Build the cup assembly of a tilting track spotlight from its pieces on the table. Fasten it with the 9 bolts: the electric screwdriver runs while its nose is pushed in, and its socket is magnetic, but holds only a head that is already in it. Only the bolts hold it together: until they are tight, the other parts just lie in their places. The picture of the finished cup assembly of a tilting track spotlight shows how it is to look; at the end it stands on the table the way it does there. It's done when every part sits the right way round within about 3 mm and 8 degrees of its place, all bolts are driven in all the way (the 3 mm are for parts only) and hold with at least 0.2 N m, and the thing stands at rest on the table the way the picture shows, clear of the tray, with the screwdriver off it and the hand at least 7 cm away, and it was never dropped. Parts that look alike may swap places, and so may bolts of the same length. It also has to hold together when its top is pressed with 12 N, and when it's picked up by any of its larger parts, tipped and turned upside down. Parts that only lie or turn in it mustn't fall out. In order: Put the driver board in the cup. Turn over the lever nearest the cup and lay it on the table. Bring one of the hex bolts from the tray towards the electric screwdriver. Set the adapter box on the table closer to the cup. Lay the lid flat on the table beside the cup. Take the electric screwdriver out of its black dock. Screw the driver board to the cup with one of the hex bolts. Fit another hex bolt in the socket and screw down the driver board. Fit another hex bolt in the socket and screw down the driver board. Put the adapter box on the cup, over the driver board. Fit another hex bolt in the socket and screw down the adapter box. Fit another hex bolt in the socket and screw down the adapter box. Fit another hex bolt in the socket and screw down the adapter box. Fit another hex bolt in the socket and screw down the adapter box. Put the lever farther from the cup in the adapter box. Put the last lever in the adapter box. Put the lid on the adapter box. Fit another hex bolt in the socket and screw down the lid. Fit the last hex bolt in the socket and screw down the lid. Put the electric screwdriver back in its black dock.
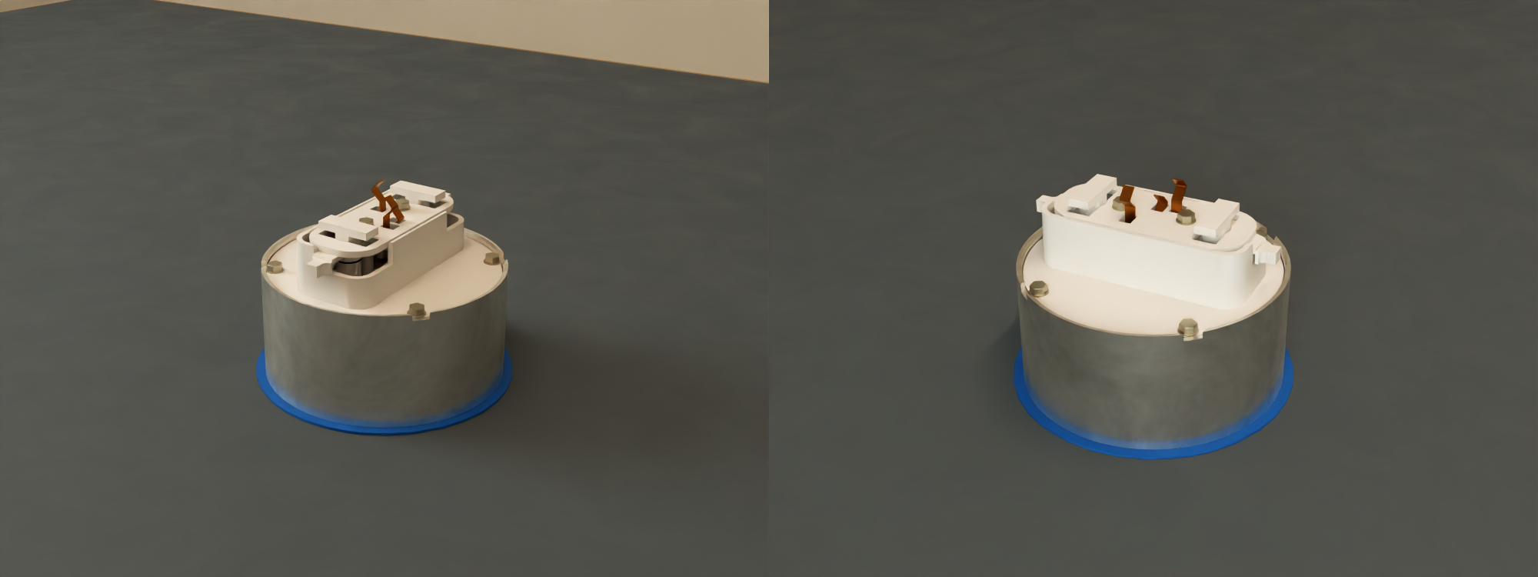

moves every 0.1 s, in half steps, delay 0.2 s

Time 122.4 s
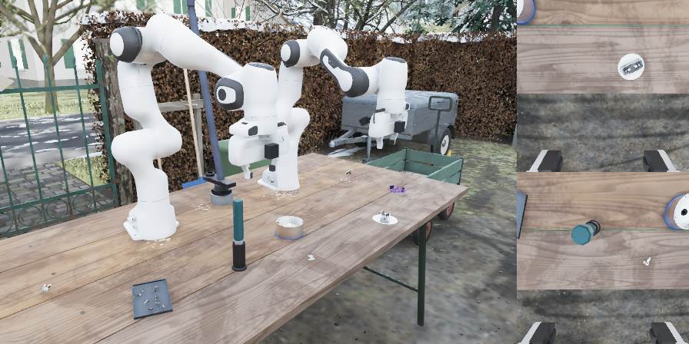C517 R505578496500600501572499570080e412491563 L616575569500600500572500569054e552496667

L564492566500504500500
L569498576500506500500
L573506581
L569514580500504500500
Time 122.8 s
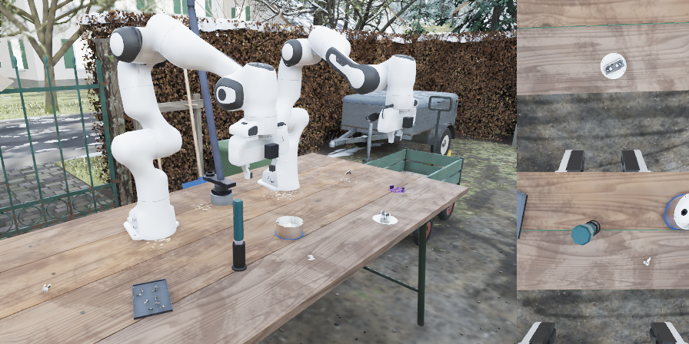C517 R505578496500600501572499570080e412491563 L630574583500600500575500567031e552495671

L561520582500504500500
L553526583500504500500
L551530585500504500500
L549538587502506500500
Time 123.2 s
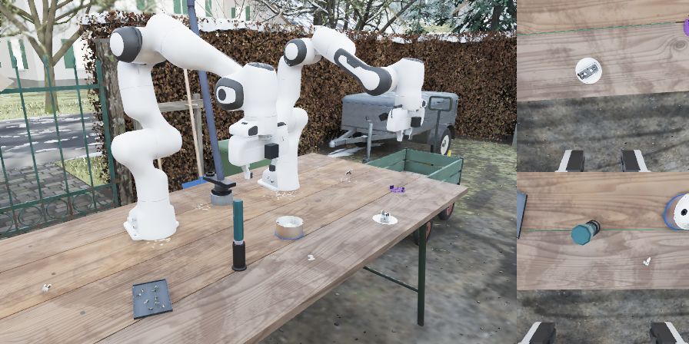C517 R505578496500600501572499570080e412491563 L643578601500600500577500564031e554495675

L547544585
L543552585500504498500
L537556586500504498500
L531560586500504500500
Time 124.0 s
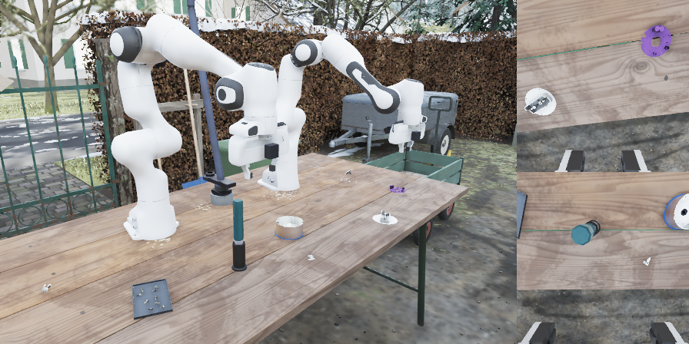C517 R505578496500600501572499570080e412491563 L659600638500600500581500558031e561496678

L521570575500504500500
L517574575
L516576573500502498500
L514580573500504498500
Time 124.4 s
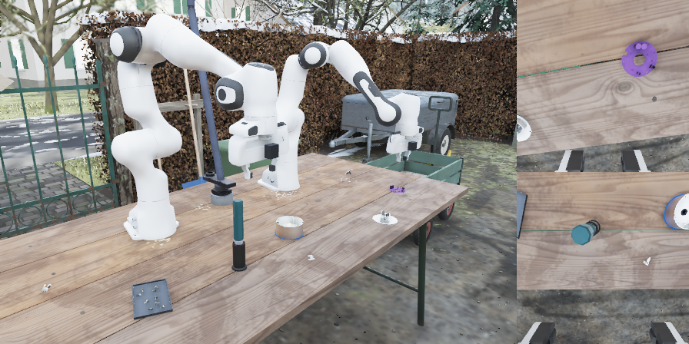C517 R505578496500600501572499570080e412491563 L664616654500600500583500556031e569499677

L508578569
L504578564500502500500
L504576560500502500500
L503574552
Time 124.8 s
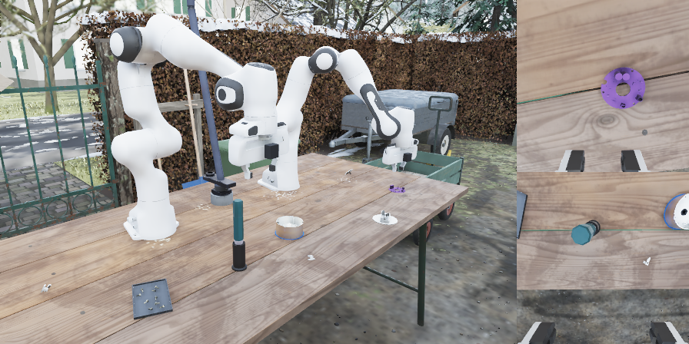C517 R505578496500600501572499570080e412491563 L666633669500600500584500554031e579505677

L502566538500502498500
L501554522
L501540512
L502524504
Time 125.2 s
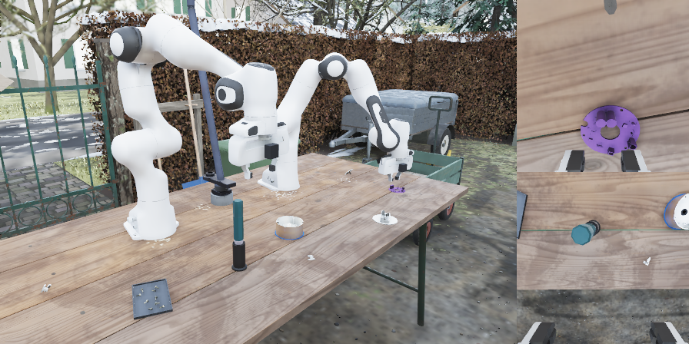C517 R505578496500600501572500570080e412491563 L666647678500600500585500553031e588512678

L502510500
hold
hold
hold
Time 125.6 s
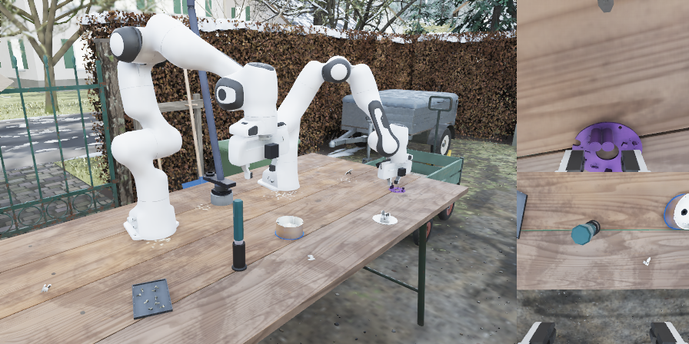C517 R505578496500600501572500570080e412491563 L666650678500600500585500553031e590513678

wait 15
L500502500
L498506500
L498510500
L498512500
L500512502
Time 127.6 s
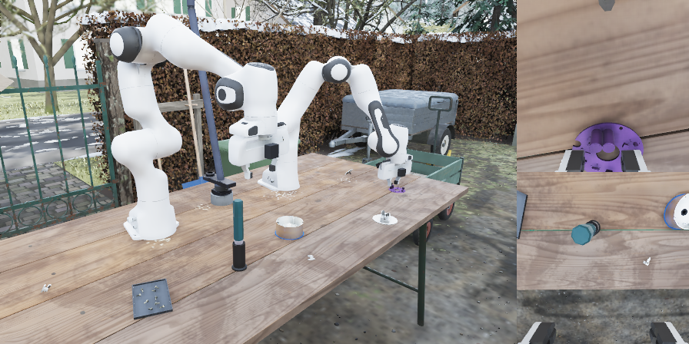C517 R505578496500600501572500570080e412491563 L666651678500600500585500553031e591514677

L500510502
L500508502
hold
hold
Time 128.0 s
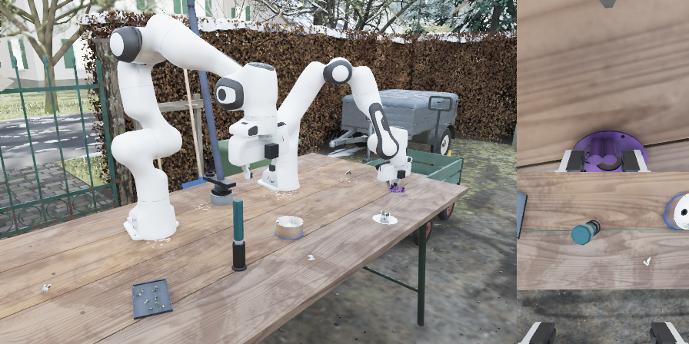C517 R505578496500600501572500570080e412491563 L666653678500600500585500553031e592515677

L500500500500500500469
hold
hold
hold
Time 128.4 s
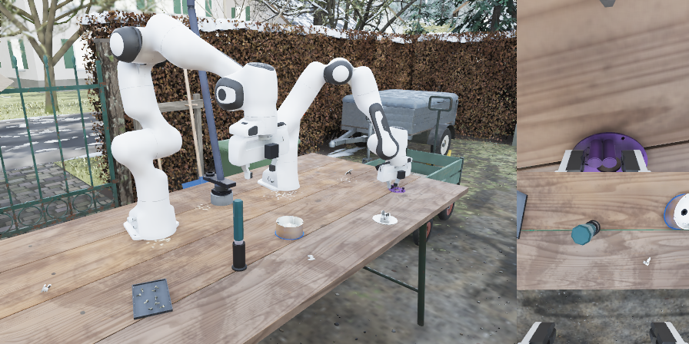C517 R505578496500600501572500570080e412491563 L666654679500600500585500553021e592515677

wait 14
L500496500
L500492500
L498482498500502500500
L493468492500506500500
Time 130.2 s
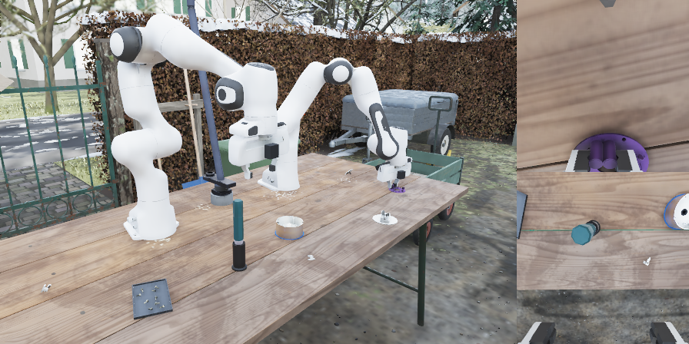C517 R505578496500600501572500570080e412491563 L666653679500600500585500553020e592515677

L485456477500516500500
L478452461500530500500
L467456442502544502500
L456462425502554500500
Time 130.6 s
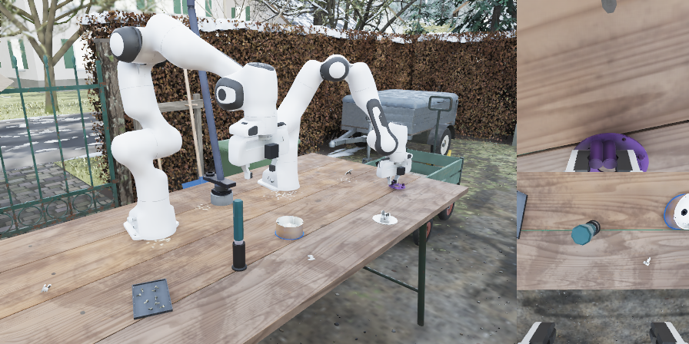C517 R505578496500600501572500570080e412491563 L664646675501600500589500545020e585509678

L447470415500562500500
L445474412500566502500
L445476414500568502500
L441478414500568500500
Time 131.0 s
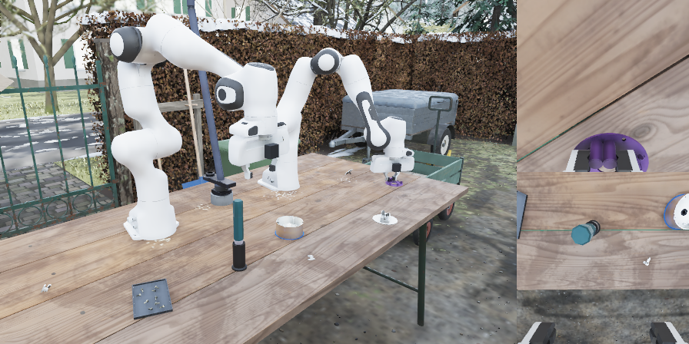C517 R505578496500600501572500570080e412491563 L654638659501600500600499504020e576503676

L439478414498568500500
L441480410500570502500
L441480412500570502500
L435482416500570500500
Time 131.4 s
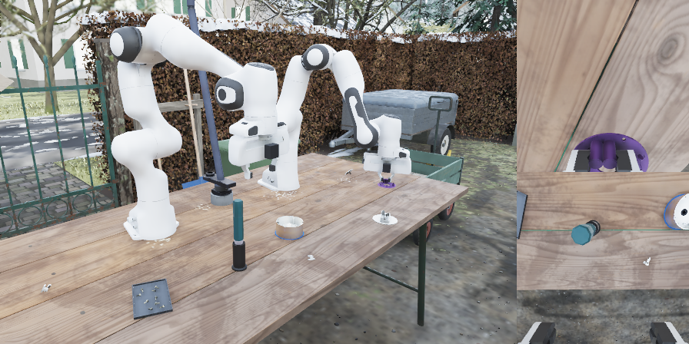C517 R505578496500600501572500570080e412491563 L642633640501600500588499453020e568499675

L433482422500570500500
L431488424500570502500
L433488424500570502500
L430490428500568500500
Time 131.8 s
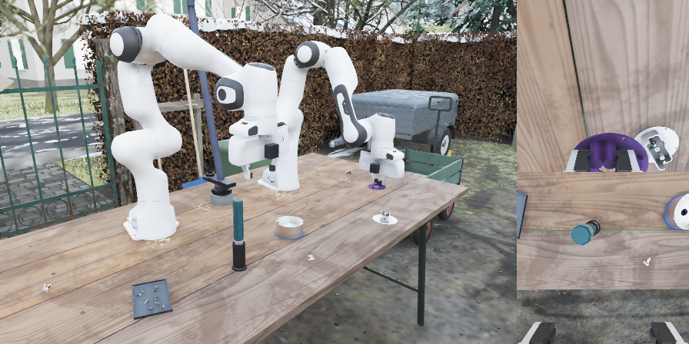C517 R505578496500600501572500570080e412491563 L628630622501600500552500414020e562497673

L428490427500568500500
L426492429500570502500
L424494429500570502500
L420496431498570500500
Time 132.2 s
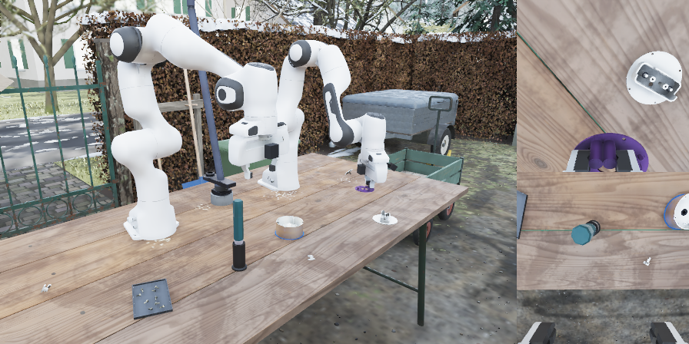C517 R505578496500600501572500570080e412491563 L613627606501600500501500400020e557497670

L418498433500570500500
L418502437500570500500
L415504441500568502500
L415504445500568502500
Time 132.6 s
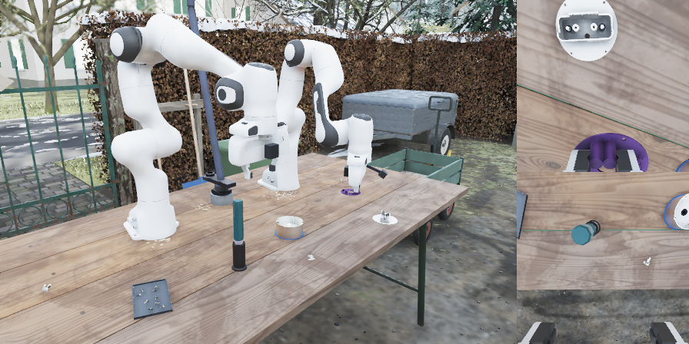C517 R505578496500600501572500570080e412491563 L596627592501600500450501414020e555497666

L415504449500570500500
L413506447500570500500
L411508446500570500500
L411510446500570502500
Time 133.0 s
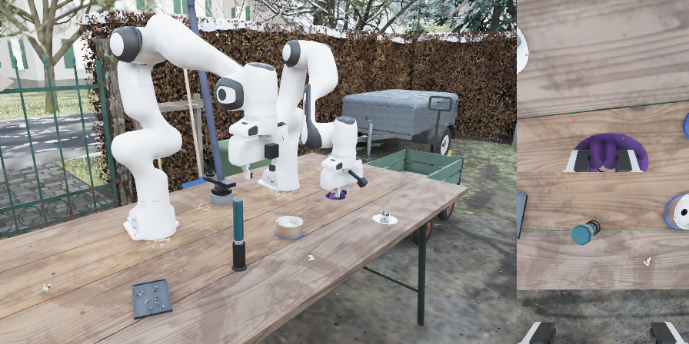C517 R505578496500600501572500570080e412491563 L577628580501600500413501451020e554499661

L411510448500570502500
L407512454500568500500
L402512458500568500500
L402514460500568500500
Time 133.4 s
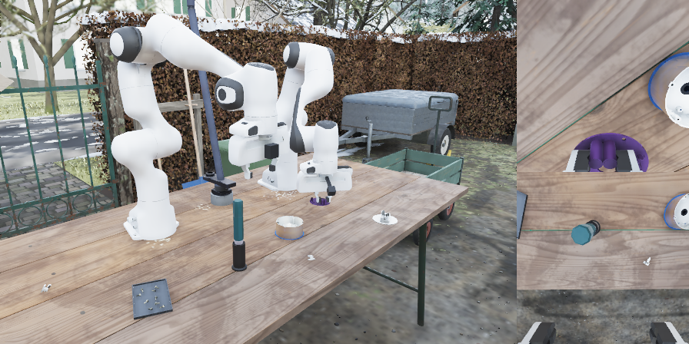C517 R505578496500600501572500570080e412491563 L558630568501600501400501503020e556502654

L406516460500566502500
L416522463500558502500
L434526468498546502500
L455528479498530500500
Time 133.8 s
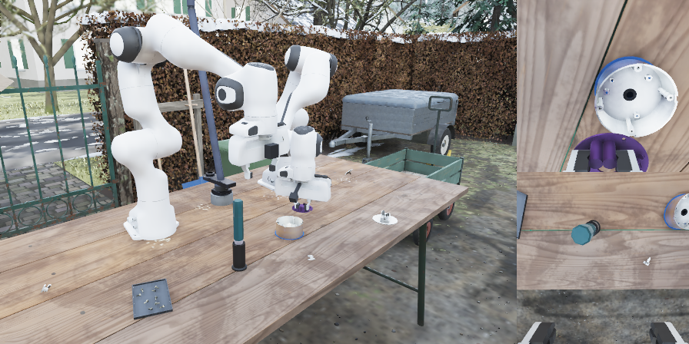C517 R505578496500600501572500570080e412491563 L538633559501600501414501551020e558508645

L475526490500518500500
L488520497
L498514498
hold
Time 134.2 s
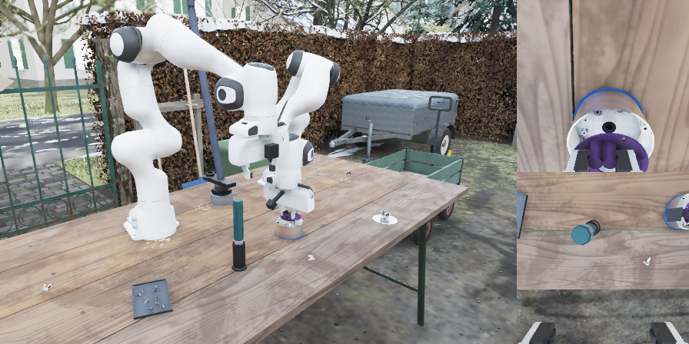C517 R505578496500600501572500570080e412491563 L529639555501600501427500568020e558513639

hold
hold
hold
hold
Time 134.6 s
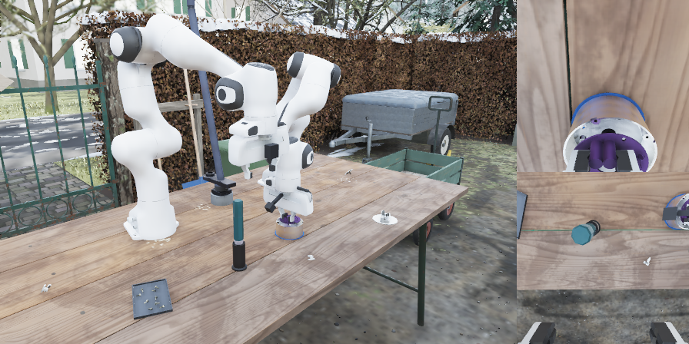C517 R505578496500600501572500570080e412491563 L529640555501600500427500568020e559514639

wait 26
L498506502
L496510502
L498512502
L500508500
L500508500
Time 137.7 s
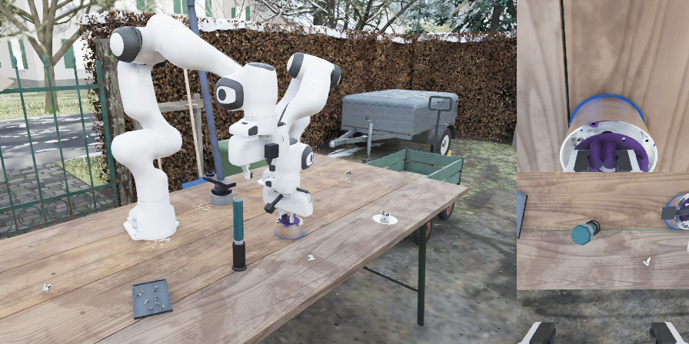C517 R505578496500600501572500570080e412491563 L528642555501600500427501568020e559514638

L500506500
L500504500
L500502500
L500504500
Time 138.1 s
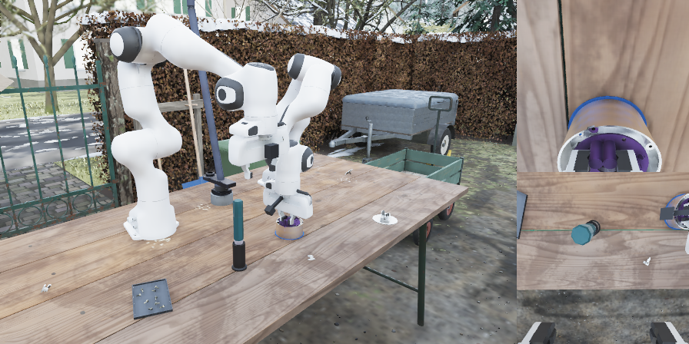C517 R505578496500600501572500570080e412491563 L529643555501600500427500568020e559515637

L500504500
hold
hold
hold
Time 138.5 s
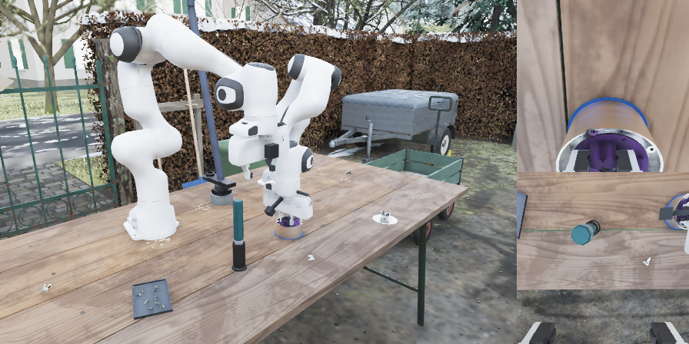C517 R505578496500600501572500570080e412491563 L529644555501600500427500568020e559516637

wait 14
L500502500
L500506498
L498510500
L498512500e493504492
L500514500
L500512498
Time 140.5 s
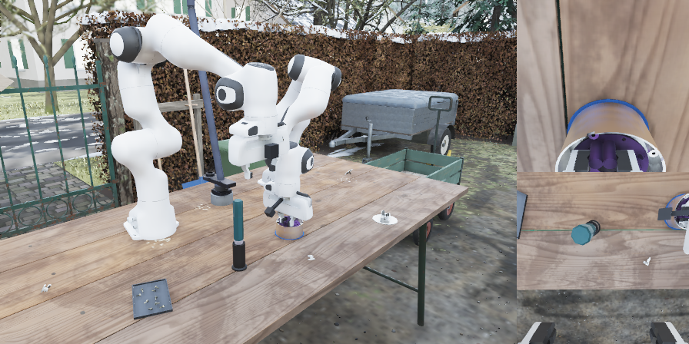C517 R505578496500600501572500570080e412491563 L528645555501600501427500568020e559516635

L502510500
hold
L500504500
hold
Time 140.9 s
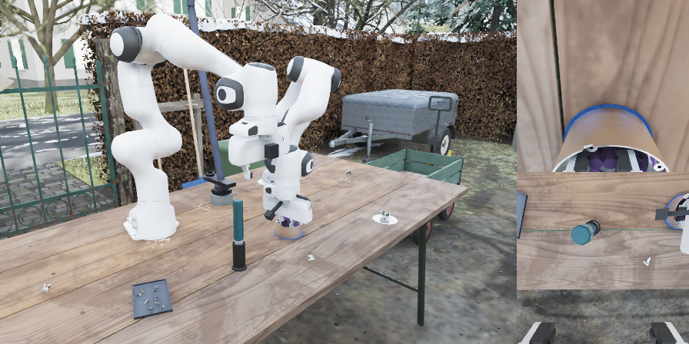C517 R505578496500600501572500570080e412491563 L529648555501600500427500568020e558518634

L500504500
hold
L500502500
hold
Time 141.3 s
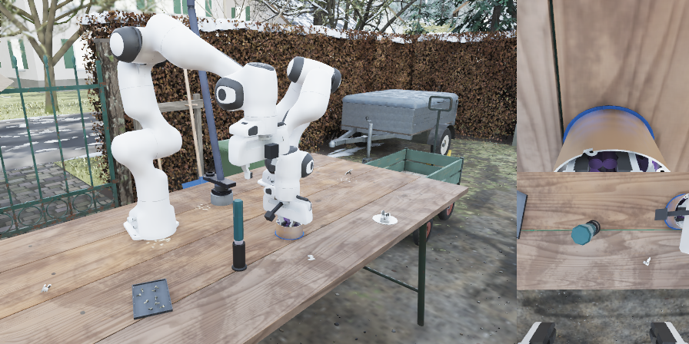C517 R505578496500600501572500570080e412491563 L528648555501600500427500568020e559518634

hold
hold
hold
hold
hold
hold
hold
hold
hold
hold
hold
hold
hold
L500502502
hold
L500500502
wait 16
L500500498
hold
L502500500
hold
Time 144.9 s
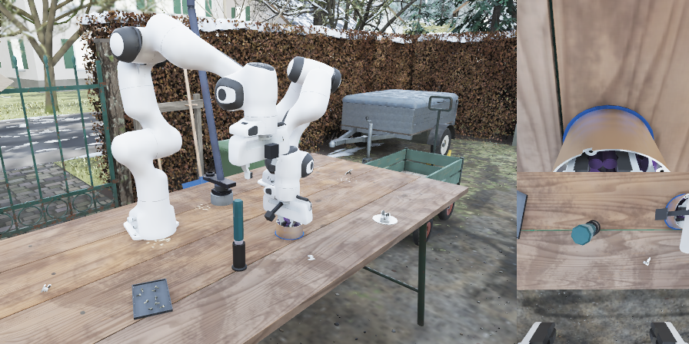C517 R505578496500600501572500570080e412491563 L528648555501600500427500568020e559518634

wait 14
L498500500
hold
L498502500
hold
hold
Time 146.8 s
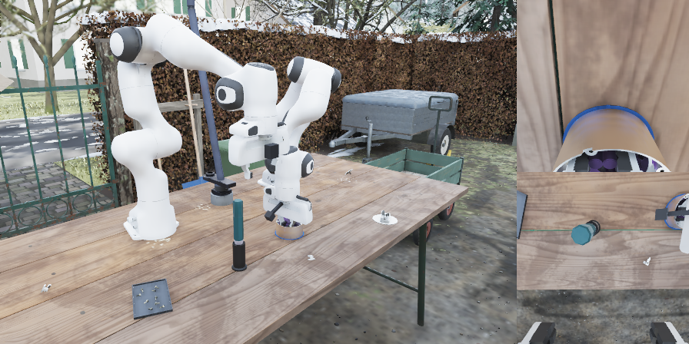C517 R505578496500600501572500570080e412491563 L528648555501600500427500568020e558518634

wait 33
R502502500500500500460 L500502500500500500515
R510506499500502500460 L500502500500500500505
R522514497498504500460
R538526496498506500500
R552538497496506498460 L500500500
R566552498494510498470 L500496500
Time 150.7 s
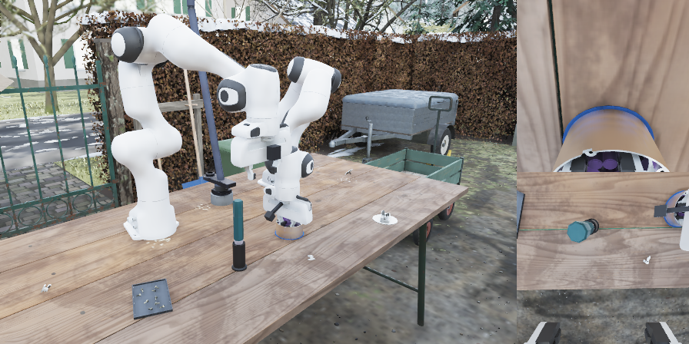C517 R509580496500600500573500568057e416492560 L528648555501600500427500568025e559518634

R578560499494512498500 L500492500
R580568503494514498500 L506478502
R574570507492514496500 L514464505500496500500
R569572512492514496500 L527454510500488500500
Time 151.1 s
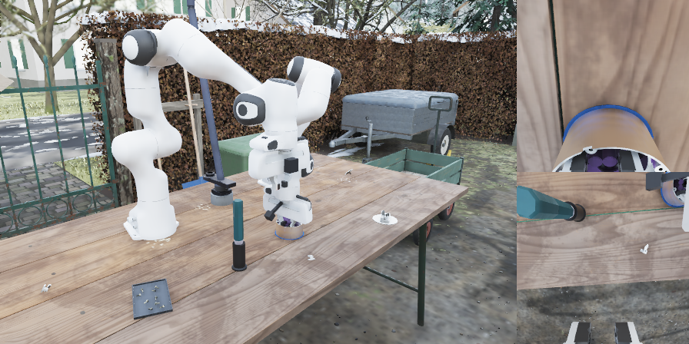C517 R523592495501600497579502562020e429495551 L528647555501600500427500568025e559517635

R567574514492516496500 L541452517500482500500
R565576520492518494500 L562454528500474500500
R557582524492518494500 L576460541500468500500
R542586533490518493500 L587468549500466500500
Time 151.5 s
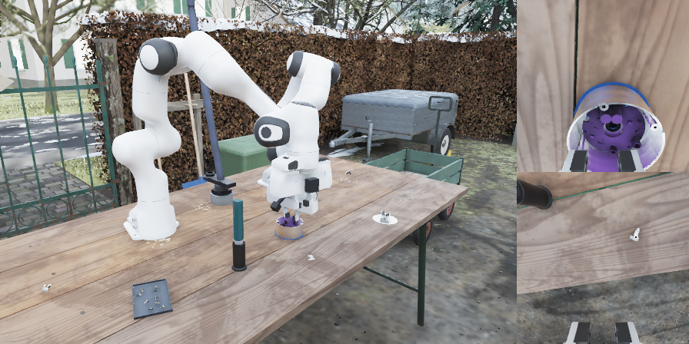C517 R538607498502600491586503551020e443502544 L535637558501600500420501560025e558509645

R526590540490518493500 L589472554502464500500
R513590545492516494500 L589474560502464500500
R503590546492516494500 L584472561502464500500
R497582544492516494500 L583470559500466500500
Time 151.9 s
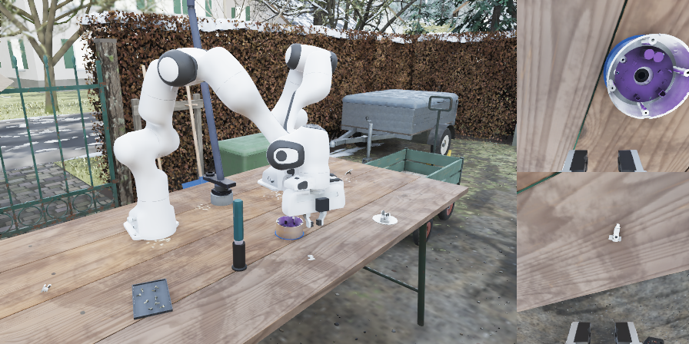C517 R546626505504599485592503539020e454510542 L554630569501600500407501537025e556501657

R494576540494514496500 L581470559500466500500
R492566528496508496500 L576470561502466500500
R493556520496504498500 L574472565502466500500
R496542508 L568474562502468498500
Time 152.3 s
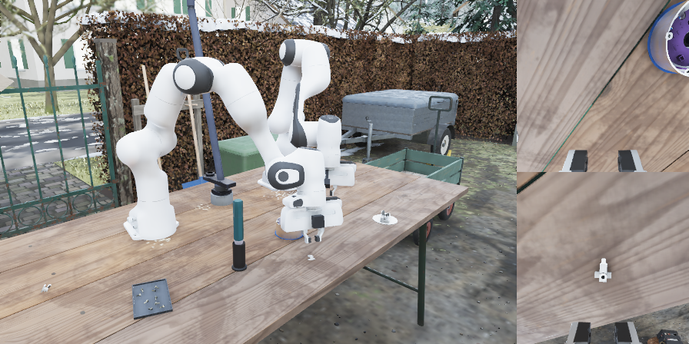C517 R546643514505598480596501528020e463516545 L571624582500600500401500512025e548495668

R500530502 L560476560502472498500
R500516496500500498500 L547480551502478498500
L536486540500482500500
R500500500500500500500 L517492521500490500500
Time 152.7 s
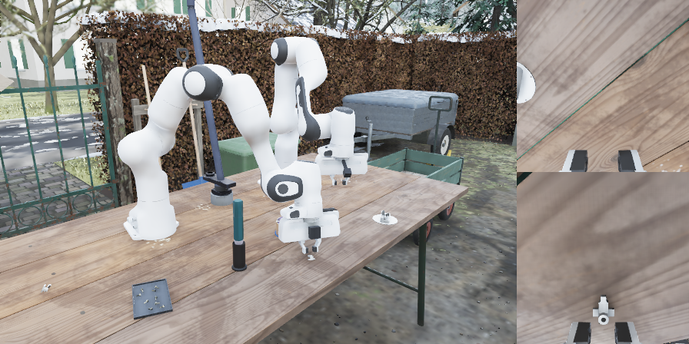C517 R545652515505598479596501527020e466520546 L585619596500600500401500490025e540493674

L506496506
hold
hold
hold
